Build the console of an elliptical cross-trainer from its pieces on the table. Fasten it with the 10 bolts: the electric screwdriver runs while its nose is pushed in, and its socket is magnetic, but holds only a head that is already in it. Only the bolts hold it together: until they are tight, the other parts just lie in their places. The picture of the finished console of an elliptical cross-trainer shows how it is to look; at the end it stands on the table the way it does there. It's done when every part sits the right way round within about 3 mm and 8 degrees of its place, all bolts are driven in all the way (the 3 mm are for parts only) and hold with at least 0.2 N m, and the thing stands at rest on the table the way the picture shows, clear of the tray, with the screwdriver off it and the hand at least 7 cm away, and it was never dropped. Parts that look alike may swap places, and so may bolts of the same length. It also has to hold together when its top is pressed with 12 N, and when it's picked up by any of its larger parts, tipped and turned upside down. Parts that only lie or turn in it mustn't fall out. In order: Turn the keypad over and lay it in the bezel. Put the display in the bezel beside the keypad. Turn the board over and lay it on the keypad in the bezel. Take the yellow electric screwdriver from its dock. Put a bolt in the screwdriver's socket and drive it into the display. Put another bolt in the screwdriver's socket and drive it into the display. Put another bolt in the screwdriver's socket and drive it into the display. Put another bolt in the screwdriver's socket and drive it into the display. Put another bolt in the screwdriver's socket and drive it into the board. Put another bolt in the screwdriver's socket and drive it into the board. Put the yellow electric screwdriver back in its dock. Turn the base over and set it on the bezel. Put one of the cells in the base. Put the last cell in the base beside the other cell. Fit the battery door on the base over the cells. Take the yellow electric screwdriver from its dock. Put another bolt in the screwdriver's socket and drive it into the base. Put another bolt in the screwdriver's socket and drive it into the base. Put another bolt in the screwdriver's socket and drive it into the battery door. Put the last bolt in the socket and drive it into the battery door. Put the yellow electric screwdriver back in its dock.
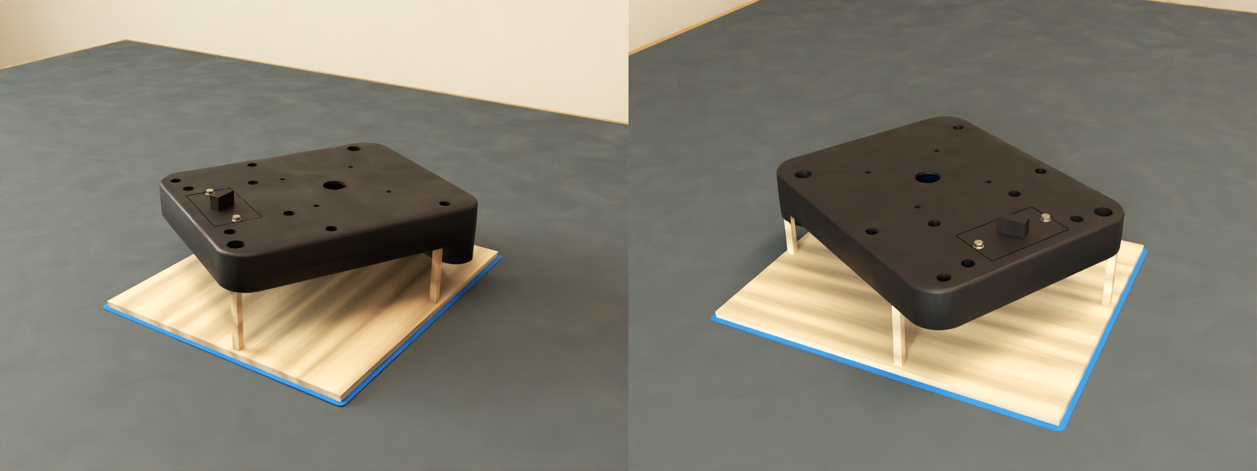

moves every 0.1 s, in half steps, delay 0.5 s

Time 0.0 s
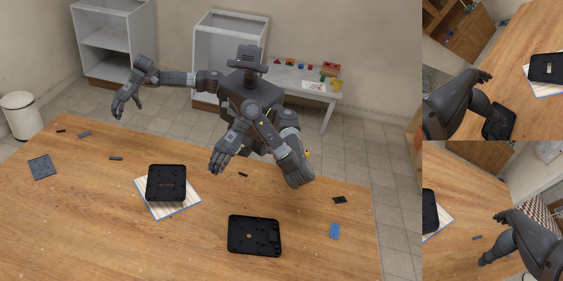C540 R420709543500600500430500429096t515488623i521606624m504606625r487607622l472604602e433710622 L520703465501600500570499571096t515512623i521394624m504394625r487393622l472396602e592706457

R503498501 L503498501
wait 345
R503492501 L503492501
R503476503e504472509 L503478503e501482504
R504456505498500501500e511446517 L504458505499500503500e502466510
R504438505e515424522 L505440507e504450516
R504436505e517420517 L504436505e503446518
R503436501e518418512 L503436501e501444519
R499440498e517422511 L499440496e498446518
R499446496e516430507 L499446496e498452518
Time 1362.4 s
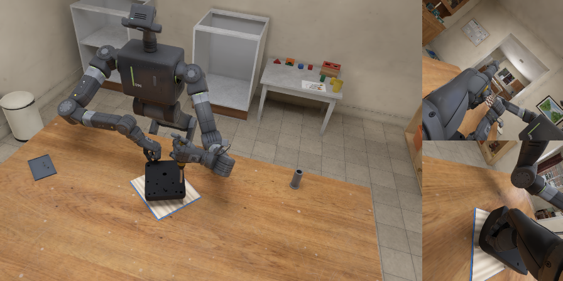C540 R446762520504597474599500514000t518539623i517552623m507544569r490541561l478540556e350722555 L474693485437487577574521564000t568406579i521466568m506470560r489475555l471457571e514739533

Rt498504499i500499500m500500497r500501497l500501498
Rt498502499m500500497r500501497l500500498
Rt497500500i499501501m500501498l500500498
Rt497499500i499503501m500501500r500501500l500500499
Rt497498500i499504501m500500502r500500502l500500501
Ri499505501m500499503r500499503l500499503
Rt497497501m500499504r500499503
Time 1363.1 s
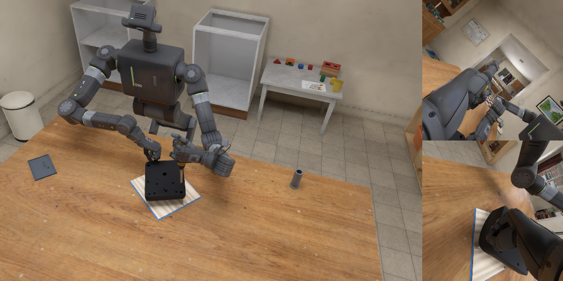C540 R446762520504597474599500514000t518541623i517552623m507544565r490542558l479541553e350722555 L474693485437487577574521564000t568406579i521466568m506470560r489475555l471457571e514739533

Rt497499500i499503501l501499503
Rt498504499i500499500m500500501l501500501
Rt498507498i500495499m500501498r500500498l500501499
Rm500500497l500501498
Rt498505498i500498499m500500497r500501497l500501498
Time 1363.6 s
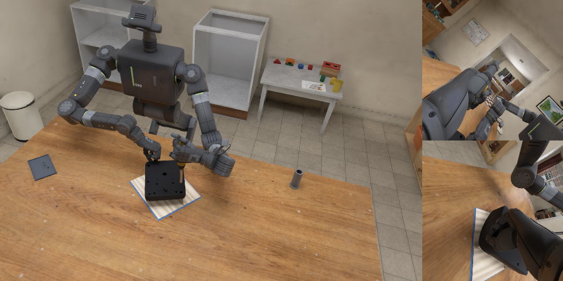C540 R446762520504597474599500514000t518540623i517552623m507544567r490542560l478540554e350722555 L474693485437487577574521564000t568406579i521466568m506470560r489475555l471457571e514739533

Rt497502500i499500500m500500497r500501497l500501498
R498498492t497500500i499502501m500501498r500501498
R496498495t497499500i499503501m500500501r500500501
R497498497t497498500i499504501m500500502r500499502l501499502
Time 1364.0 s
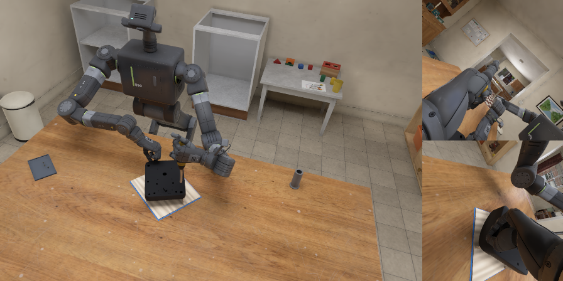C540 R446762520504597474599500514000t518540623i517552623m507544567r490541559l479541554e350722555 L474693485437487577574521564000t568406579i521466568m506470560r489475555l471457571e514739533

R496498499t497498500i499505501m500499503r500499503l501499503
R496498501t498497501m500500503r500499503l500499503
Rm500500504r500499503l500499502
R499498502t498500500i499501501
Rt498502499m499500500r499500500
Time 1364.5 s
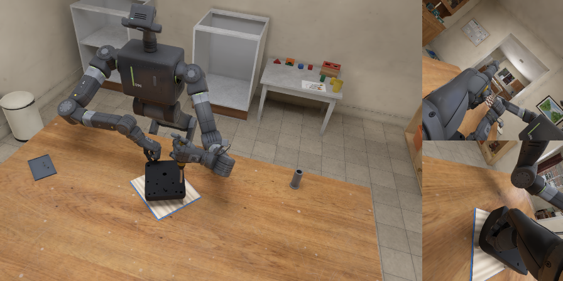C540 R446762520504596474599500514000t518540623i517552624m507544565r490542558l478542552e350722555 L474693485437487577574521564000t568406579i521466568m506470560r489475555l471457571e514739533

Rt498501500m500500498r500501499l500500499
Rt498499500i499502500
Ri499503501m500499500
Rt498498501i499504501m500500501r500500501l500500501
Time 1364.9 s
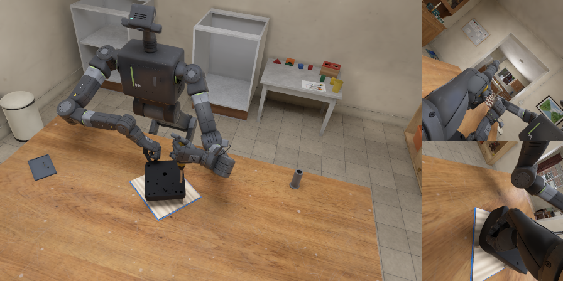C540 R446762520504596474599500513000t518538623i517554624m507544570r490541562l479540556e349722555 L474693485437487577574521564000t568406579i521466568m506470560r489475555l471457571e514739533

Rm500500502
Rt498497501m500500502r500499502l501500502
Rm500500502
Rr500499502
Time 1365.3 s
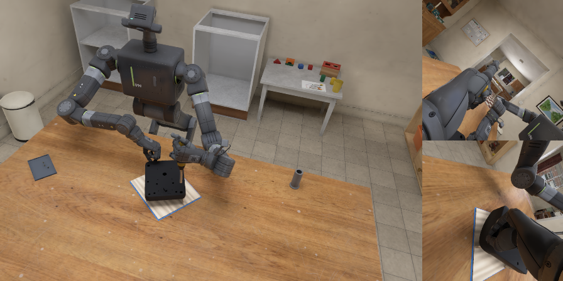C540 R446762520504596473599500513000t517539624i516554624m507544569r490541562l478540556e349722555 L474693485437487577574521564000t568406579i521466568m506470560r489475555l471457571e514739533

Rm500500501l500500501
Ri499503501
Rm500500501
hold
Rl500500501
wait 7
Rr500500501
hold
hold
hold
Rm500500501
hold
hold
hold
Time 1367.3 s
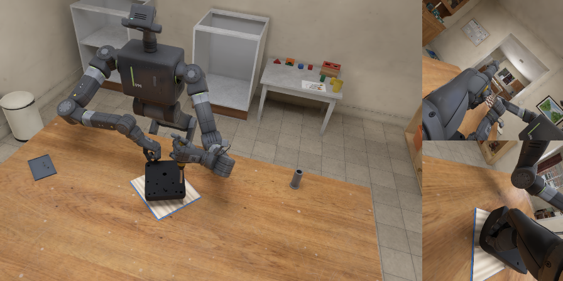C540 R446762520504596473599500513000t517537624i516555625m507544573r490540565l479540559e349722555 L474693485437487577574521564000t568406579i521466568m506470560r489475555l471457571e514739533

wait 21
R499500504
R500498506
R498496509
hold
Rt499498500i500501500m500500501r500500501l500499501
hold
R499498502t500499500i500501500
hold
hold
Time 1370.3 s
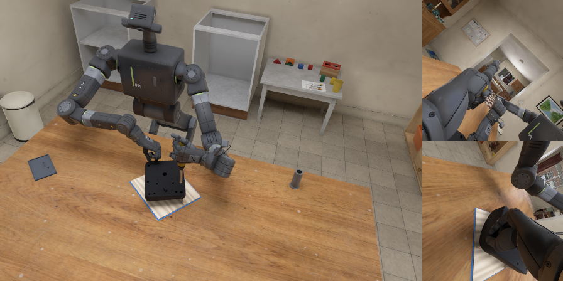C540 R446762521504596473599500513000t515536624i516558625m507544573r490540565l479540559e349722555 L474693485437487577574521564000t568406579i521466568m506470560r489475555l471457571e514739533

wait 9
R498498501
R499498498
R501498496
R501496496
R500496494
hold
R498498494t498501500
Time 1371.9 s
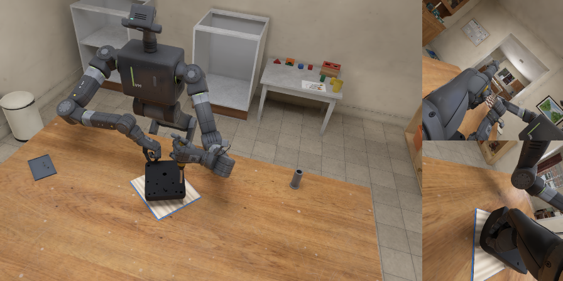C540 R445762521504596473599500513002t515535624i516559625m507544574r490540566l479539560e349722555 L474693485437487577574521564000t568406579i521466568m506470560r489475555l471457571e514739533

hold
Rt497501500i499502501
hold
Rt496501500
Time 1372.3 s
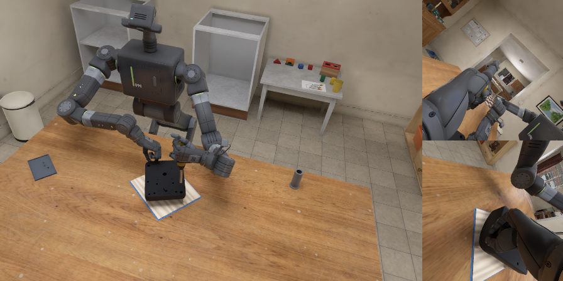C540 R446761520504596474599500514002t517534624i516558625m507544574r490540566l479539560e349722555 L474693485437487577574521564000t568406579i521466568m506470560r489475555l471457571e514739533

R498498494
hold
Ri498503500
Rt495501499
hold
hold
Rt495501499i499503501
hold
Rt494501499i498504501e509524510
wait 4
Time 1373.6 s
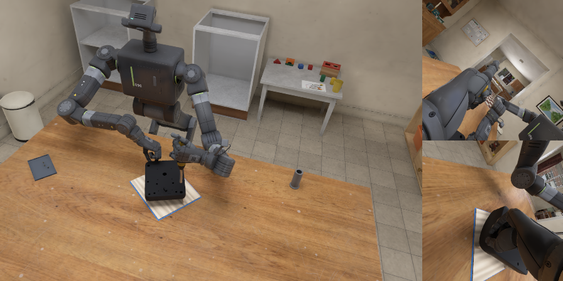C540 R446762520504597474599500514002t516535624i516558625m507544574r490540566l479539560e349722555 L474693485437487577574521564000t568406579i521466568m506470560r489475555l471457571e514739533

hold
Rt493501499
hold
Ri498505501
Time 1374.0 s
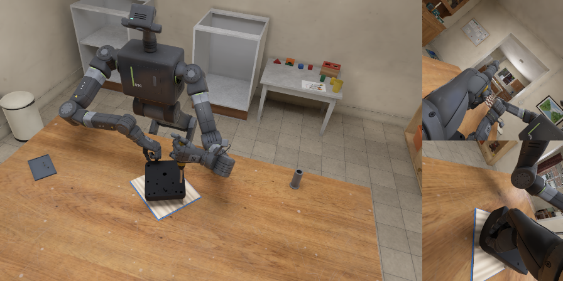C540 R446762521503597474599500513002t516535625i516560626m507544574r490540566l479539560e350725556 L474693485437487577574521564000t568406579i521466568m506470560r489475555l471457571e514739533

hold
hold
hold
Rt492501500
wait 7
Rt492500498
hold
hold
Rt491501499
Ri499503500
Rt496501499i500498499
Rt499506498i501492497m500500498r500500498l500501499
Rt500511497i502486496m500500497r500500497l501500497
Rt501518494i503481493m500500497l501500497
Rt500518492i503483492m500500497r500500497l501500497
Rt499512495i502490495m500500497r500500497l501500497
Rt498503499i500498499m500500497r500500497
Rt497496501i498504501m500500497r500500497l500500498
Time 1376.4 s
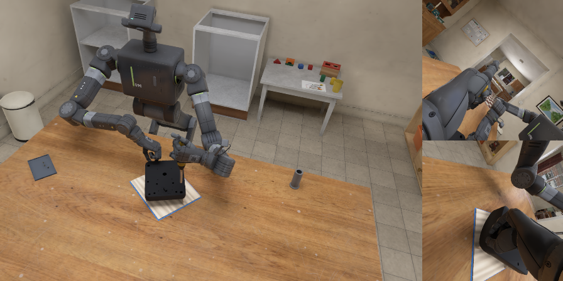C540 R446762520503596474599500514000t517538623i517553623m507544573r490540564l479539558e351725556 L474693485437487577574521564000t568406579i521466568m506470560r489475555l471457571e514739533

Ri499505502m500500497l500501499
Rt498496501i499505502m500500499r499502499l499501500
Rt498498501i499504501m500500502r499501502l500501502
Rt498499501i499502501l500500502
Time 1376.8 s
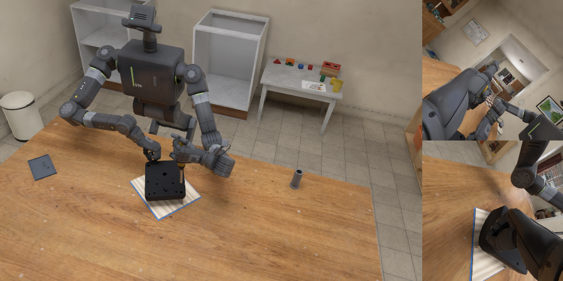C540 R446762520504596474599500514000t518541622i517551623m507544569r491540561l480539555e351725556 L474693485437487577574521564000t568406579i521466568m506470560r489475555l471457571e514739533

Ri499503501
Rt498499500
Ri499504501m500500501r500500501
Rt498498500l500500501
Rm500500502r500500501
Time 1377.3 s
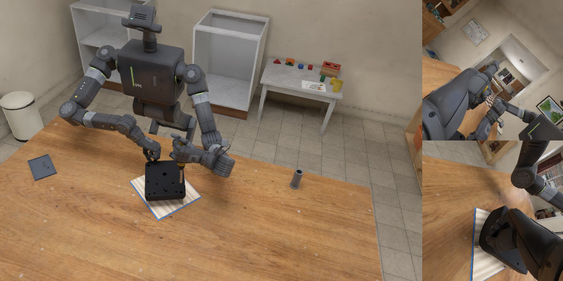C540 R446762520503596474599500514000t517538623i517553624m507544568r490541560l479540555e350725556 L474693485437487577574521564000t568406579i521466568m506470560r489475555l471457571e514739533

Rt498498501i499505502r500500502l500500501
Ri499504501l500500501
Rm500500501
Ri499504501
Ri499504501
Rl501500501
Rt498498500i499505501m500500501r500500501
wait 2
Rt498500500i500502501
Rt498505499i500498500m500500498r500500498l500500499
R499496496t499509497i501493498m500500497r500500497l500500498
R498496494t498507497i500495498m500500497
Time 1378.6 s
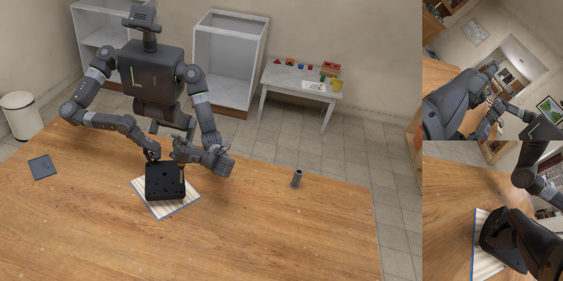C540 R446762520503596474599500514000t517537623i517554623m507544572r490541565l479540558e350725556 L474693485437487577574521564000t568406579i521466568m506470560r489475555l471457571e514739533

Rt498502499i500498499m500500497r500500497l501500498
R498496492t498495501i499505501m500500497l501501498
Rm500500499r500501499l500501499
Rt498498501i499503501m500500501r500500501l500500501
Rt498503499i500498500r500500501l500499501
Rt498508497i500494498m500500499r500501499l500500499
